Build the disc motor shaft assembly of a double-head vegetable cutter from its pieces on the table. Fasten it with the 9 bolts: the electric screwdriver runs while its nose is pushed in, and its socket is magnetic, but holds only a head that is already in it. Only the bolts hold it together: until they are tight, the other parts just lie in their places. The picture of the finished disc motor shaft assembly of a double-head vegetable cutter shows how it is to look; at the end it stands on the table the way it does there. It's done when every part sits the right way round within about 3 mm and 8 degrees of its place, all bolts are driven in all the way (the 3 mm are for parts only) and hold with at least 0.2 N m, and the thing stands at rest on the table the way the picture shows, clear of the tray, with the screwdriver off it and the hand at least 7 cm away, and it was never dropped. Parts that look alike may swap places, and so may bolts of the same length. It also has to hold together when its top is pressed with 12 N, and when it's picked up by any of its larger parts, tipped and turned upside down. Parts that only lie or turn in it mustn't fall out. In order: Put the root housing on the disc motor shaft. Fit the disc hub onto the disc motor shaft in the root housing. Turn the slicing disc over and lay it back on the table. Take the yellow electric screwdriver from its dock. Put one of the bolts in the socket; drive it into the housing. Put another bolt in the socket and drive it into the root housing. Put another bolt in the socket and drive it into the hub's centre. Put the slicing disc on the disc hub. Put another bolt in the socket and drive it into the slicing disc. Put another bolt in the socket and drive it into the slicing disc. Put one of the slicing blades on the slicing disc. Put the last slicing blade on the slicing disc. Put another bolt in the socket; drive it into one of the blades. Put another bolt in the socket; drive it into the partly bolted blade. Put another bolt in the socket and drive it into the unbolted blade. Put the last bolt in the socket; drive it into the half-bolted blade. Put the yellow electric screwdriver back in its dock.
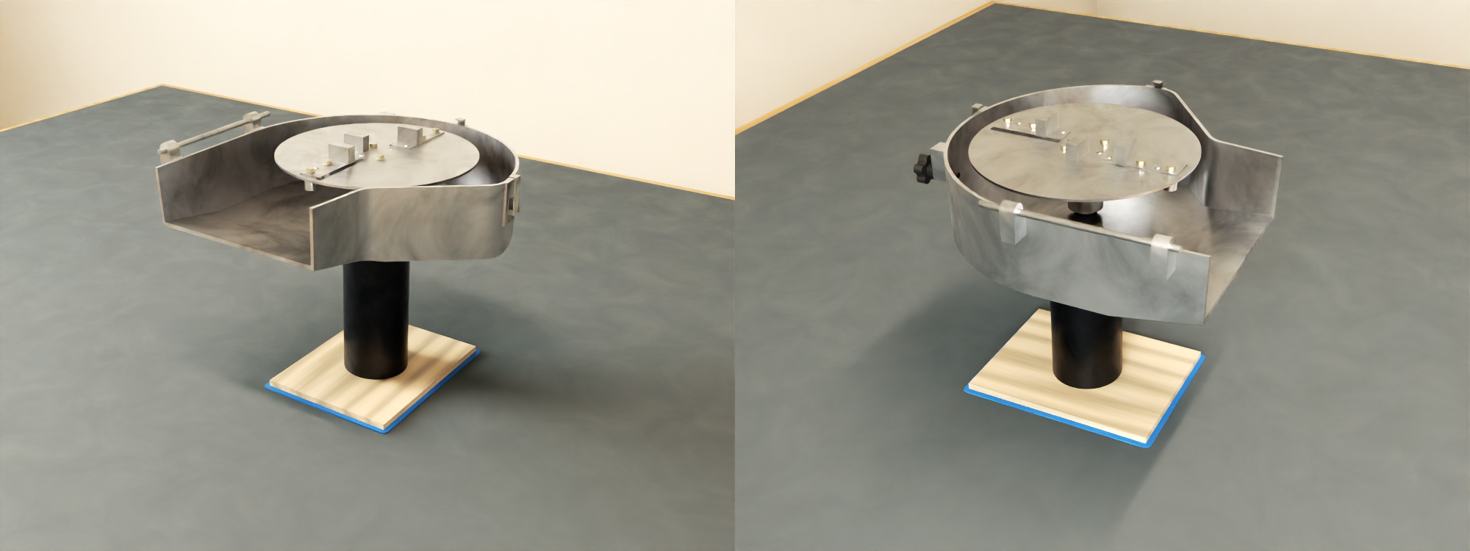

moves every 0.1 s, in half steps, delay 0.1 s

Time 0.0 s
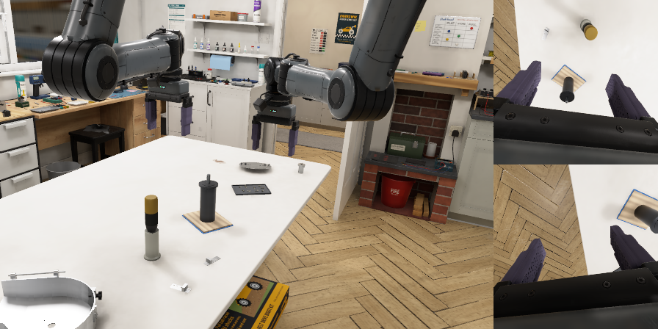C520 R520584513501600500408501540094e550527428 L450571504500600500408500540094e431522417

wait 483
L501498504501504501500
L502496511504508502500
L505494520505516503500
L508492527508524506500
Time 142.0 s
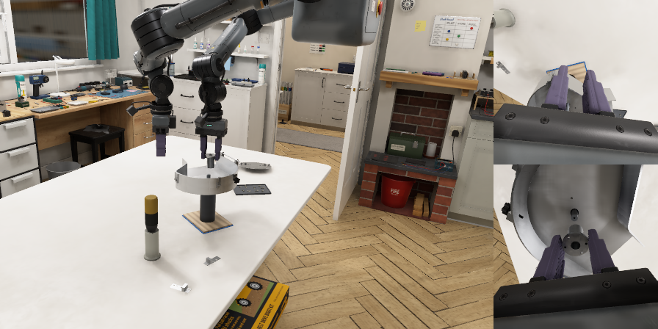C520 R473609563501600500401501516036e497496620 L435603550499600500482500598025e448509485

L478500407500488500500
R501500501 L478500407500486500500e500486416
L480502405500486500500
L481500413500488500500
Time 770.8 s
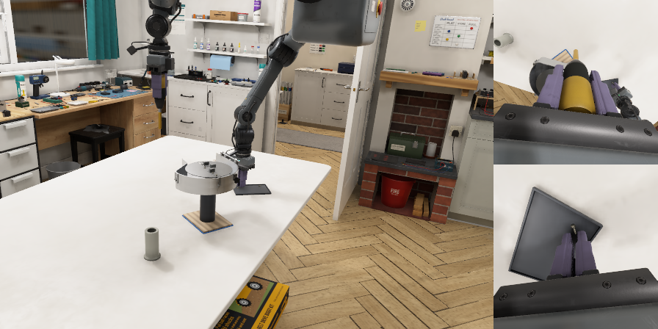C520 R499661636500600500420500561008e533523645 L429562579500600500517500599036e446466513

R495506497499486499500
R495506497499490499500
R499506499500496500500
R501506499
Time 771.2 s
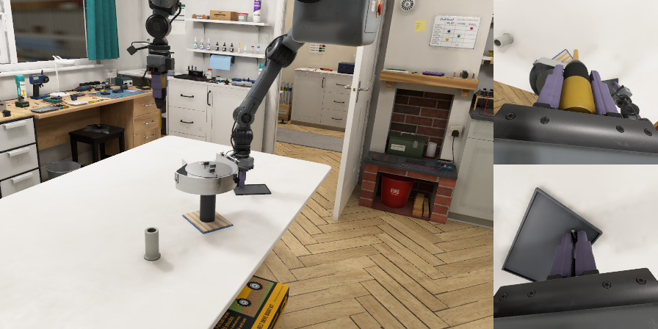C520 R498662636501600499415501553008e531524643 L429562579500600500517500599036e446466513

R500504500
hold
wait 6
R497498500
hold
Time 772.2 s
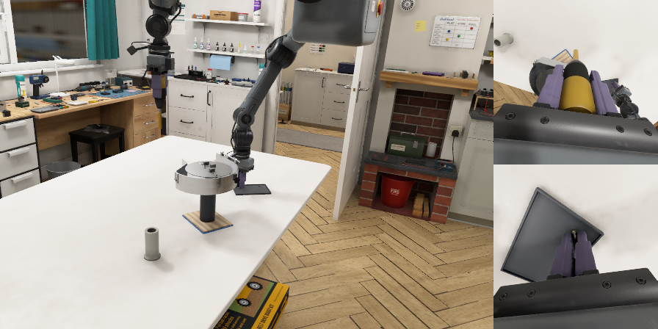C520 R499663635501600500415501553008e531525642 L429562579500600500517500599036e446466513

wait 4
R500500500500500500497
hold
hold
hold
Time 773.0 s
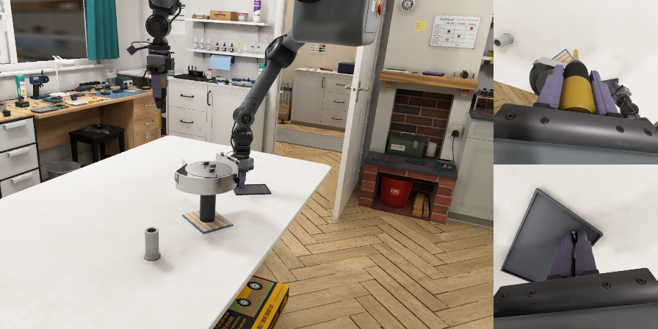C520 R498662635500600500415501553008e531525642 L429562579500600500517500599036e446466513

hold
hold
hold
R500504500
R500506500
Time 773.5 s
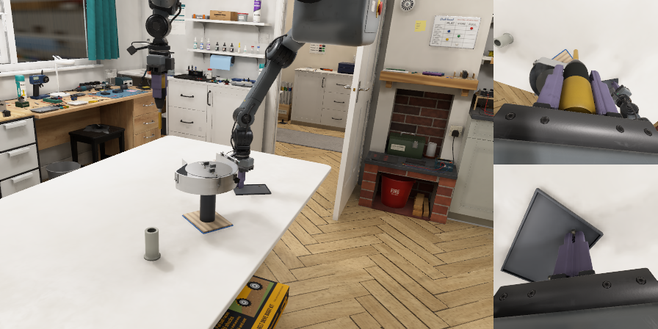C520 R498662635500600500415501553002e531525642 L429562579500600500517500599036e446466513

R500506500
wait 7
R500504500500500500497
R500498500
R500488500
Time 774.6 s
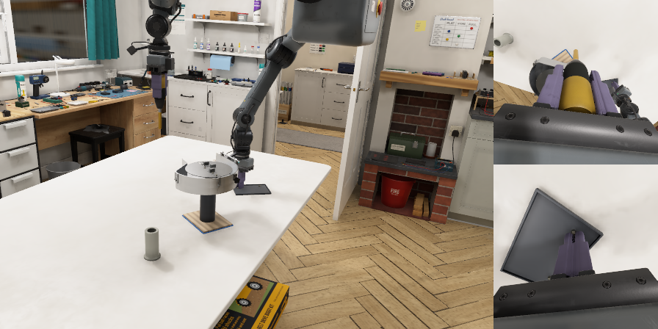C520 R498663635501600499415501553002e531525642 L429562579500600500517500599036e446466513

R496470498499500501500
R490454495494500505500
R481440488488502511500
R474430480482502513500
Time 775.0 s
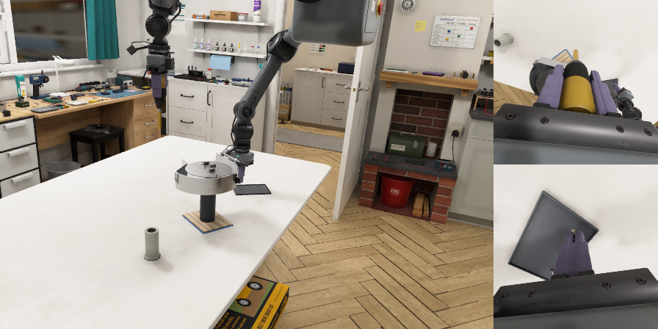C520 R497655634497600497415500553002e533520648 L429562579500600500517500599036e446466513

R466422474475502517500
R459418469471502521500
R457418466468502524500
R455420462468504524500
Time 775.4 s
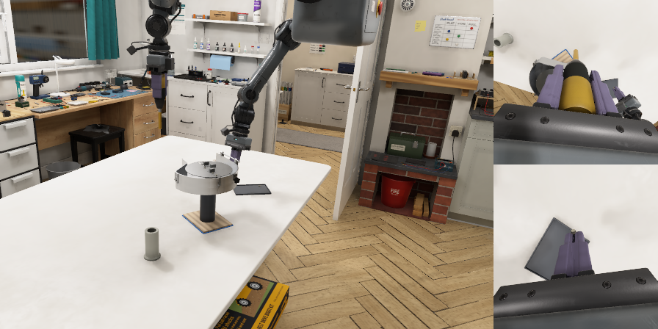C520 R489637628483596478416498555002e540509660 L429562579500600500517500599036e446466513

R450422459468504524500
R446424457468502524500
R440428454468502524500
R436434453468502524500
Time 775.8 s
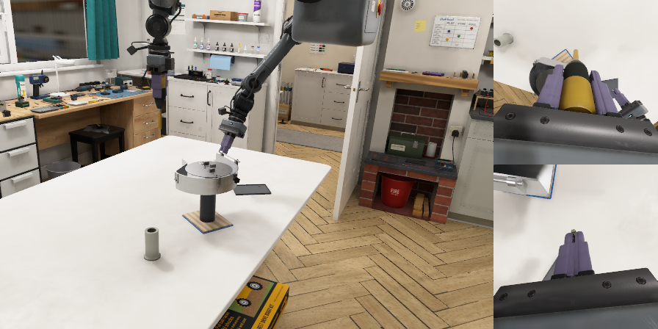C520 R478619619466583456418497557002e548503666 L429562579500600500517500599036e446466513

R435440451468502524500
R435444451468502524500
R432450451468502524500
R429460448466502522500
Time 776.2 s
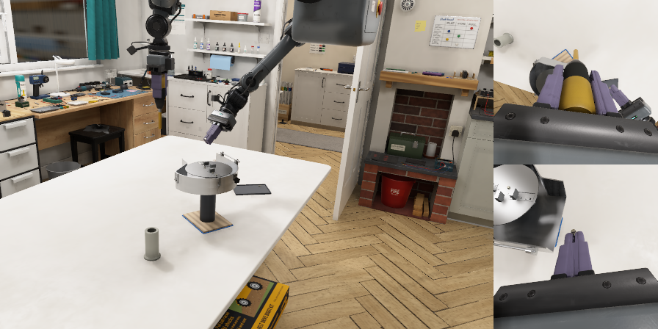C520 R463606608452563439420497559002e548505665 L429562579500600500517500599036e446466513

R427470445466502522500
R424480442469502522500
R424484442469502522500
R425486443469504522500
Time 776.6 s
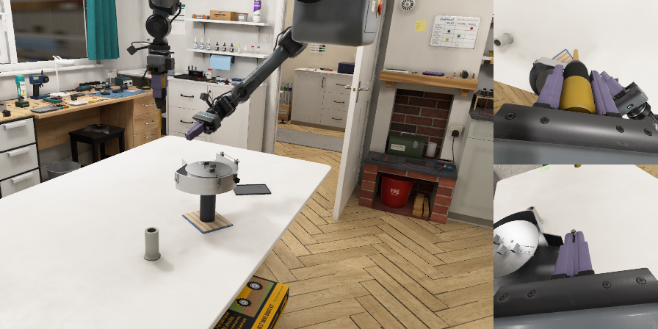C520 R447599596443537426420498561002e543516657 L429562579500600500517500599036e446466513

R432490445473504518500
R438494448479502513500
R449496455487500509500
R461498462493500507500
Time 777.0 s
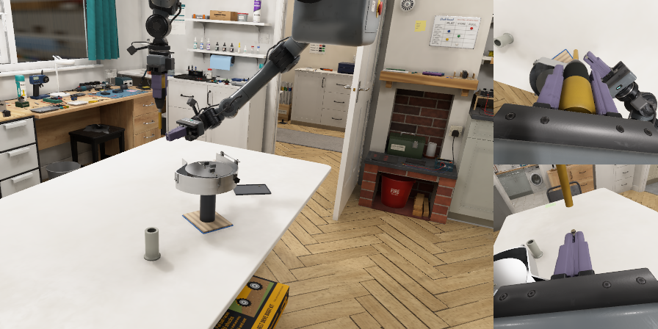C520 R432597584439515422421500562002e534529640 L429562579500600500517500599036e446466513

R477502475
R485502484
hold
hold
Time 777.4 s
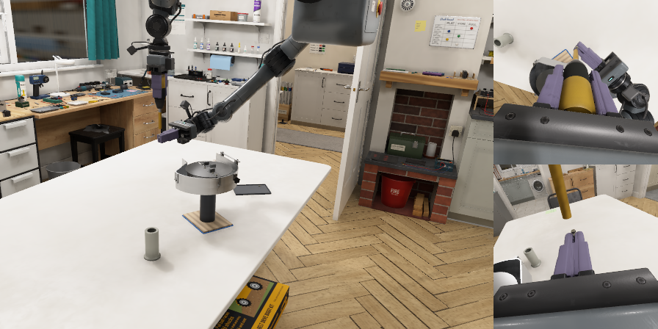C520 R427597579439512422421500562002e529532631 L429562579500600500517500599036e446466513

R500500500
hold
hold
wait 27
L499504501
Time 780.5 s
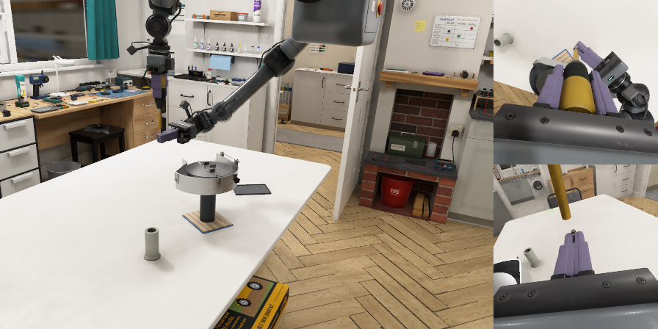C520 R427597579439512422421500562002e529532631 L429562579500600500517500599036e446466513

L496512501
L496516501
L497516503
R500498500 L497512503
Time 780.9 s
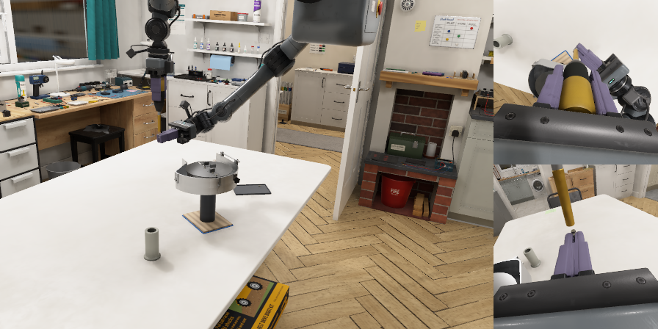C520 R427597579439512422421500562002e529532631 L428565579500600500517500599036e446468513

L499508501
L500506500
L500510500
L500512500
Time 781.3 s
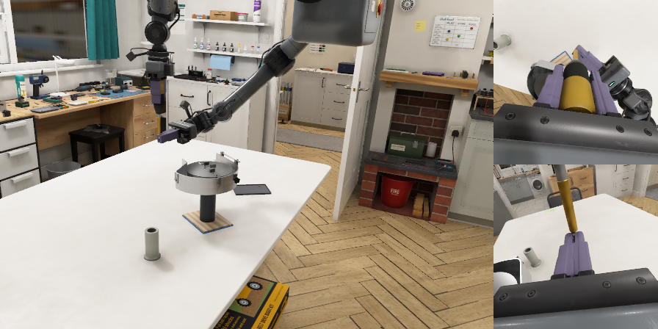C520 R427597579439513422421500562002e529532631 L428567579500600500517500599036e446469514

L500512500
L500510500
hold
hold
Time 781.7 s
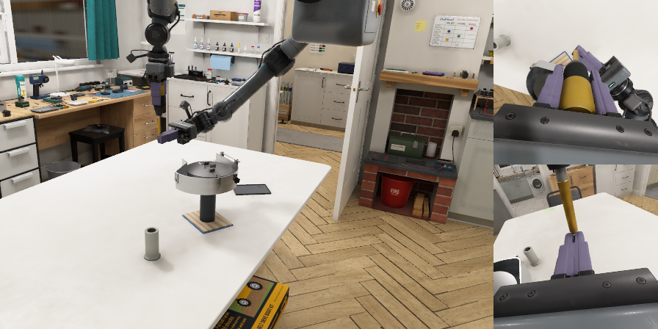C520 R427598579439513422421500562001e529532631 L428568580501600500517500599036e446470515

R499494499
L500502500
L500496500
R499496499499500501500 L500496500
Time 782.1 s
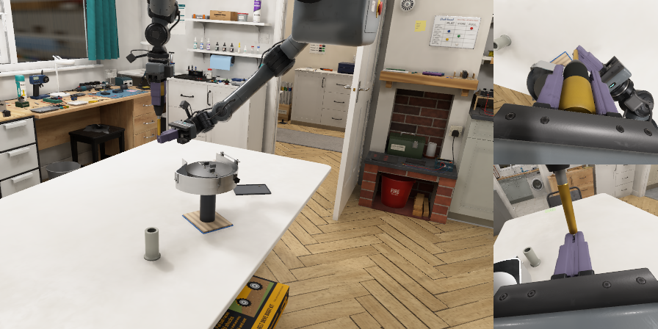C520 R427597579439513422422500562001e529532631 L428568579500600500517500599036e446470515

hold
hold
hold
R500498500
hold
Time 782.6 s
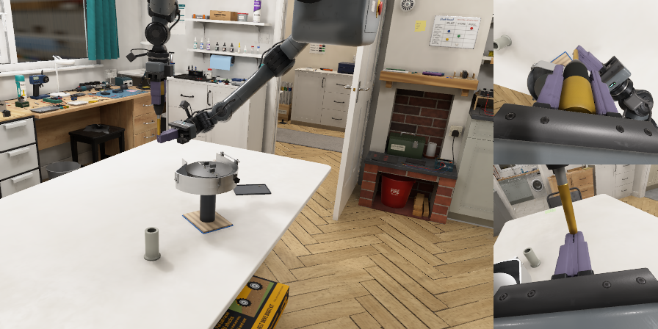C520 R427597579438512422422500562001e529532631 L428567579500600500517500599036e446469514

hold
hold
R500500500500500500514
R500500500500500500512
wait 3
R499498501
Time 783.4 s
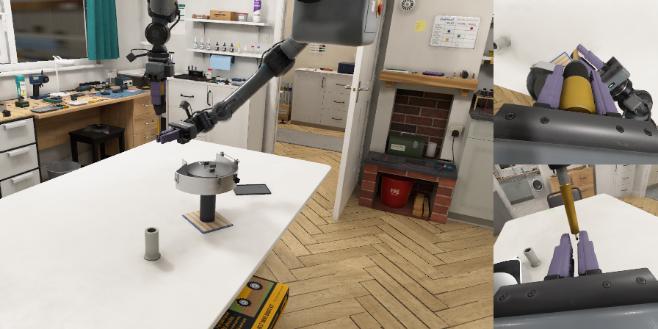C520 R427597579438512422422500562012e529532631 L428568579500600500517500599036e446470514

hold
hold
hold
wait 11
R503500503
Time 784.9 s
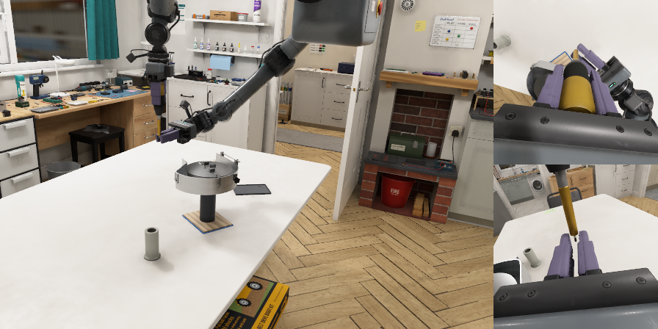C520 R427597579438512422422500562012e529532631 L428568579500600500517500599036e446470514

R508498509
R516498521500500497500 L501492501
R522498531499502493500 L501486501
R530498540498504483500 L509484498
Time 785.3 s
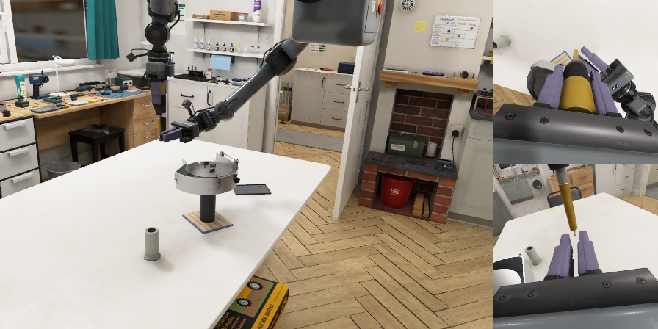C520 R430597582438513422422501562012e530531634 L428567579500600500517500599036e446470514

R539500546498506467500 L522484494
R545504551497510452500 L537492494
R547508552498514440500 L553502490
R548510551497520433500 L572512484
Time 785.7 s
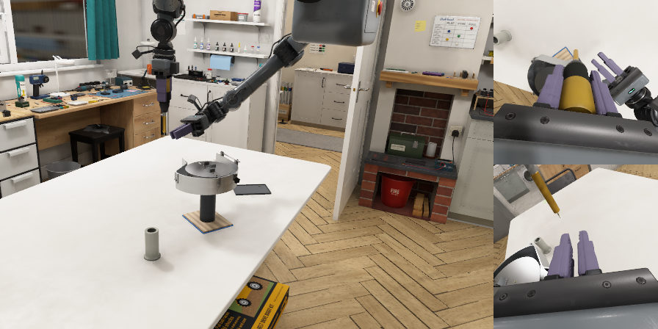C520 R439597593439530426430525567012e538524648 L435565578500600500517500599036e445468512

R545508551497524430500 L582520480e494510484
R547508552500530431500e522454542 L586526482
R547508552502534434500 L584530486e499520499
R551512551504538435500e518470532 L582534483
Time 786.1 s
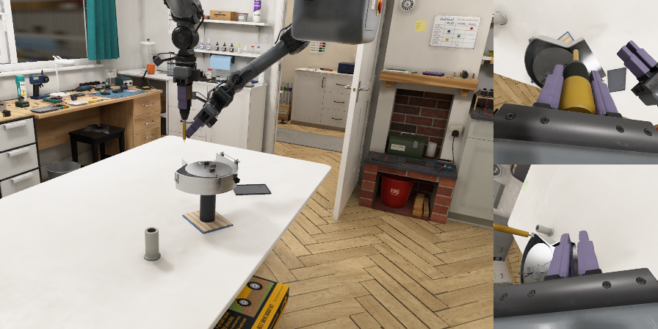C520 R449600605448559438468554578012e545513659 L453570574500600500517500599036e444471508

R548504554505542439500 L569528487
R544504555507546442500 L549530491
R549510555509550444500 L537532491
R549506555513552448500 L520522495
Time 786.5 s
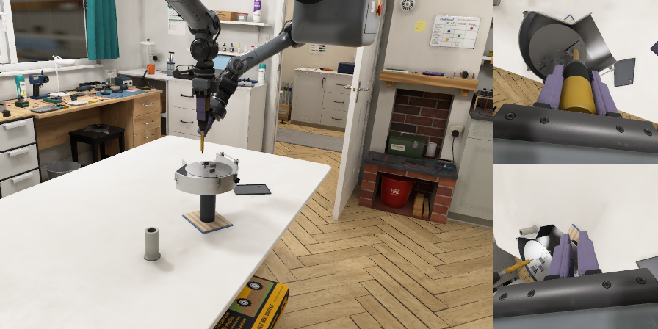C520 R460602617463582456521553582012e548506665 L467578572500600500517500599036e444475510

R548504554515554451500 L507516499
R548504554518558454500 L500508500
R550504552522560459500
R544502549523556463500
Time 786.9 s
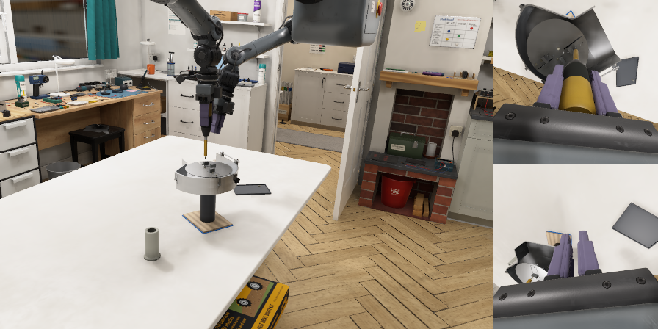C520 R472603630482596480570527566012e548503666 L469581571501600500517500599036e445478510

R537502545521548470500
R528502534517536480500e478494493
R520502522512524487500
R509500510507514493500
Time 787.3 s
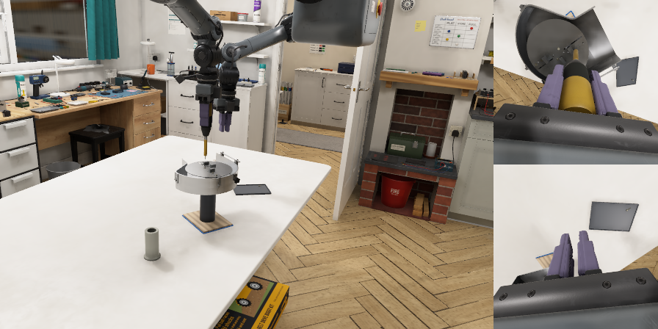C520 R481603639497600498591504541012e544502665 L469581571501600500517500599036e445478510

R504500502503506497500
R501500501
hold
hold
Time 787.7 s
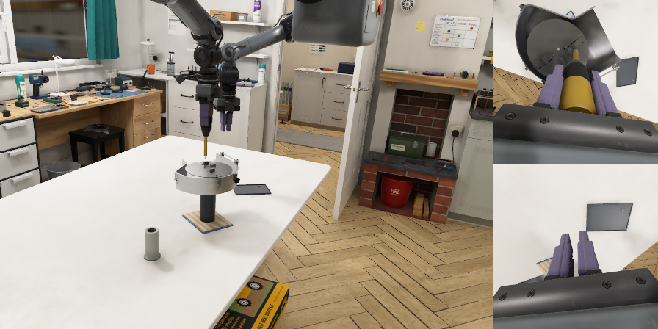C520 R482603640499600500593501537012e543502664 L469581571501600500517500599036e445478510

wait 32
L500500500
L500502500
L500506500
L500510500
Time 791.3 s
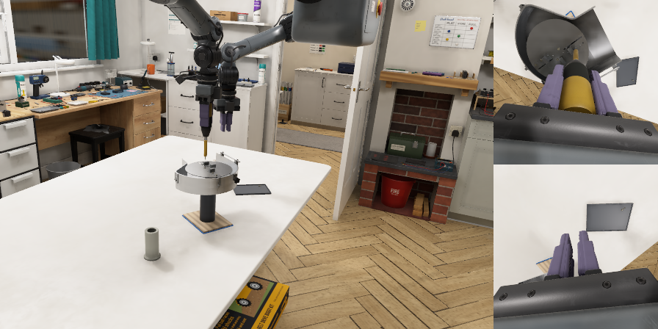C520 R481603640499600500593501537012e543502664 L468582571501600500517500599036e445479510

L500514500
L500512500
L500506500
hold
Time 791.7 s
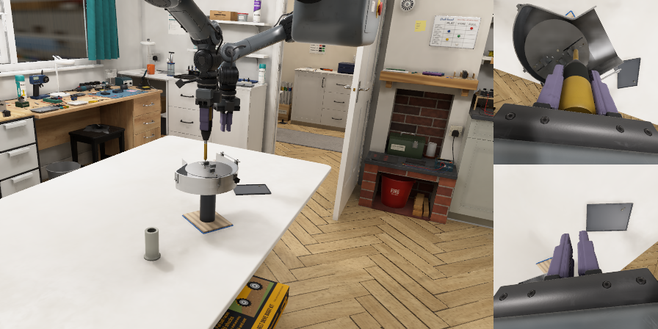C520 R481603640499600500593501537012e543502664 L469585571501600500517500599036e445481511

L500500503
L499500501
R500500500
L499500499
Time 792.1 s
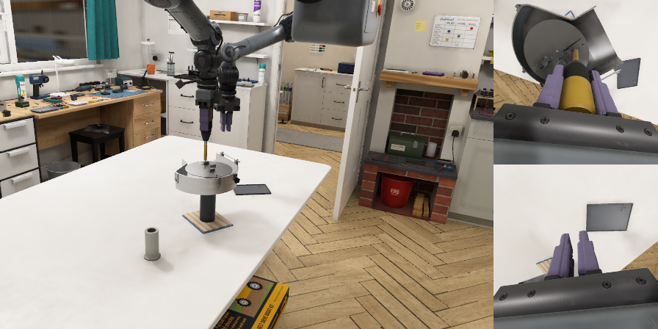C520 R481603640499600500593501537012e543502664 L468585571501600500517500599036e445481511

hold
L500498500
L501498499
L501498501
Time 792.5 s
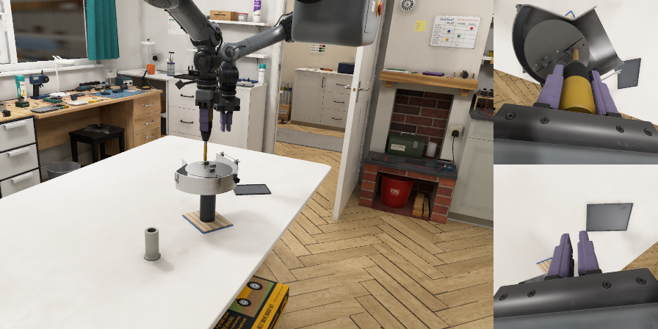C520 R481603640499600500593501537012e543502664 L468585571501600500517500599036e445481511

hold
hold
L499498501
L497498500
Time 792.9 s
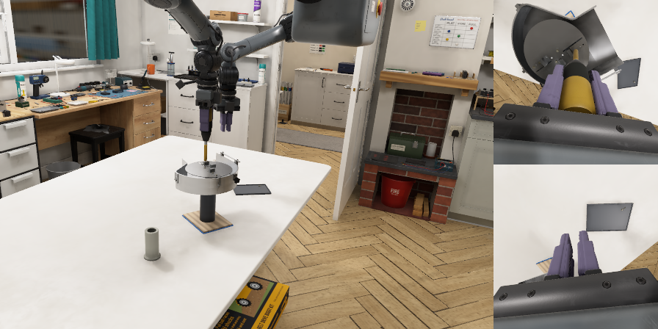C520 R481603640499600500593501537012e543502664 L469585571501600500517500599036e445481511

hold
L500498497
hold
L503498500
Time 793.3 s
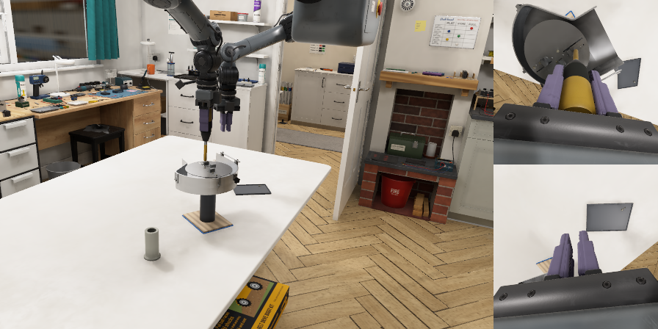C520 R481603640499600500593501537012e543502664 L469585571501600500517500599036e445481511

L503498503
L500500503
L497500503
L499500501
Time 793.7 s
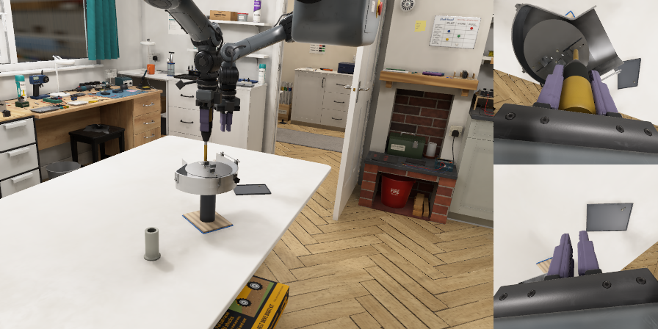C520 R481603640499600500593501537012e543502664 L469586571500600500517500599036e445481511

L500500500
hold
L499498499
hold
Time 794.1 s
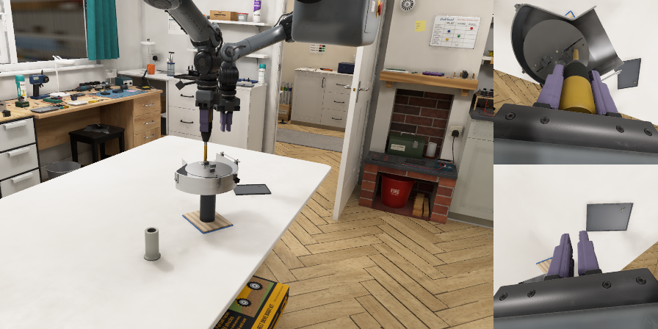C520 R481603640499600500593501537012e543502664 L469586571501600500517500599036e446482511

hold
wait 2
L500502500
L500506500
L500508500
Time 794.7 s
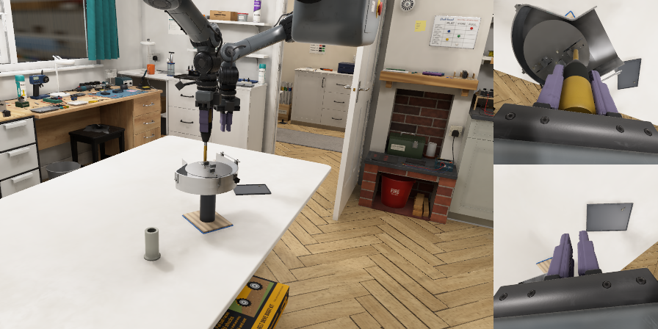C520 R481603640499600500593501537012e543502664 L468586571501600500517500599036e445482511

L500508500
L500510500
L500512500
L500510500
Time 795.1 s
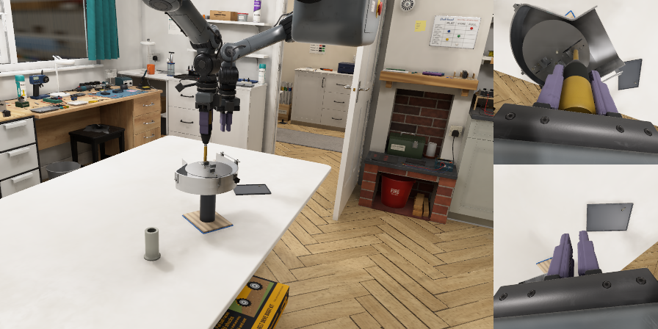C520 R481603640499600500593501537012e543502664 L468588571501600500517500599036e446483511

hold
hold
hold
hold
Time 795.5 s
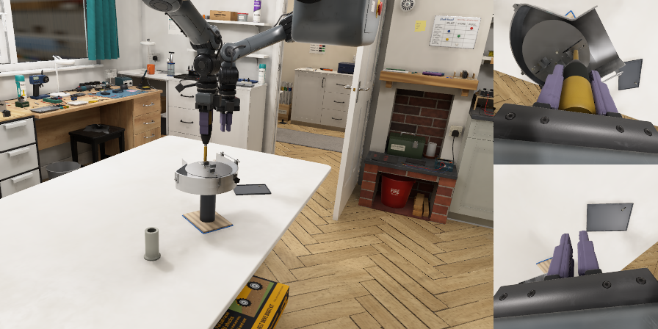C520 R481603640499600500593501537012e543502664 L468588571501600500517500599036e446483511

L500510500
hold
hold
L500508500503498500500
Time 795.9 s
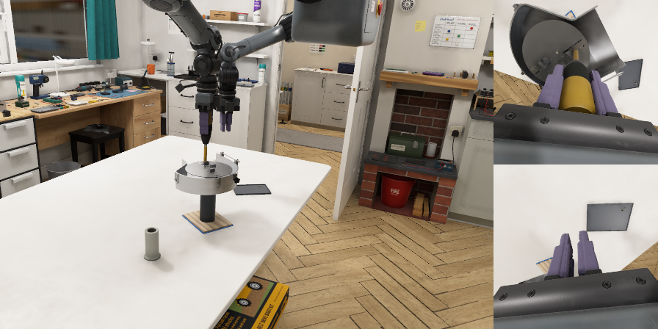C520 R481603640499600500593501537012e543502664 L468588571501600499517500599036e446483512

hold
L500508500
hold
L500510500
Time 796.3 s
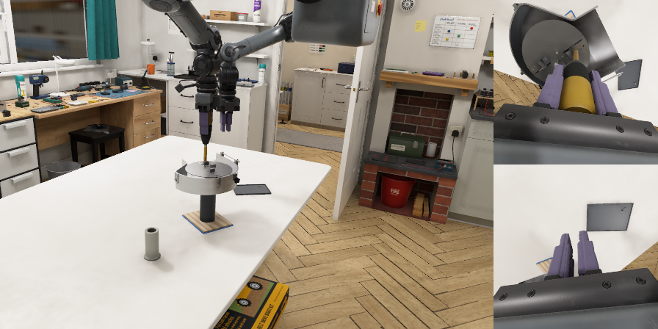C520 R481603640499600500593501537012e543502664 L468588571501600500516500599036e446483511

hold
hold
hold
hold
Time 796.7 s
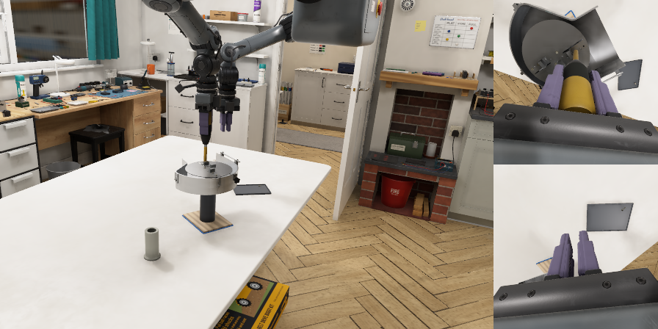C520 R481603640499600500593501537012e543502664 L468588571501600500516500599036e446483511

hold
hold
L500510500
hold
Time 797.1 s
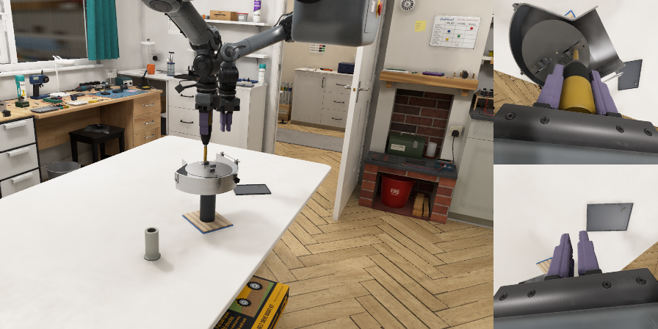C520 R481603640499600500593501537012e543502664 L468588571501600500516500599036e446483511

hold
hold
hold
hold
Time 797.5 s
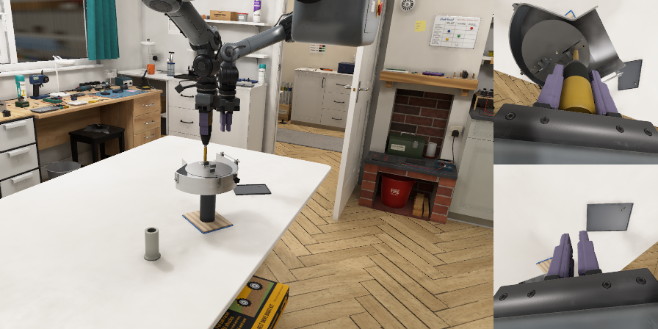C520 R481603640499600500593501537012e543502664 L468588571501600500516500599036e446483511

L500510500
hold
hold
hold
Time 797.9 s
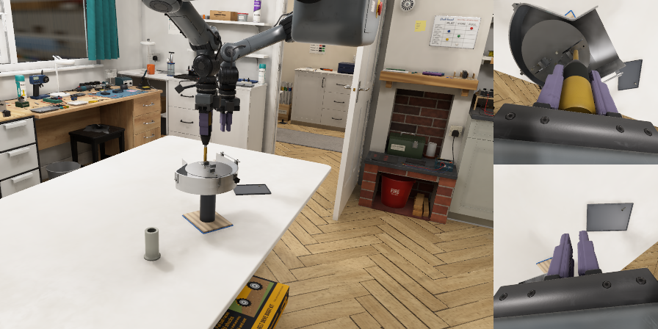C520 R481603640499600500593501537012e543502664 L468589571501600500516500599036e446483511

hold
L500510500
hold
hold
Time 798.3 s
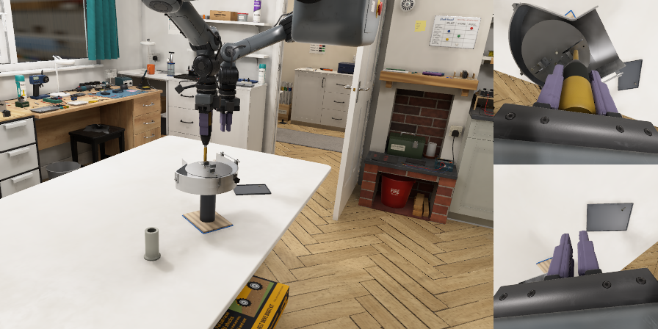C520 R481603640499600500593501537012e543502664 L468589571501600500516500599036e446484511

hold
hold
hold
hold
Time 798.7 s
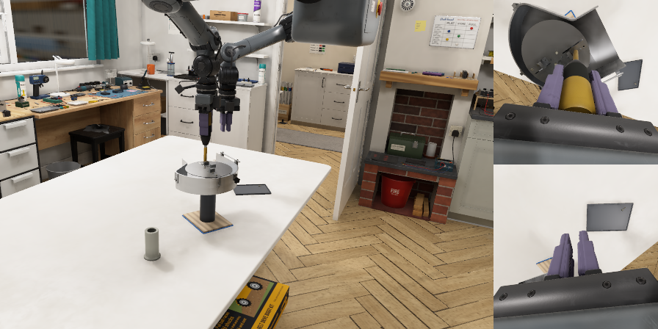C520 R481603640499600500593501537012e543502664 L468589571501600500516500599036e446484511

hold
hold
hold
hold
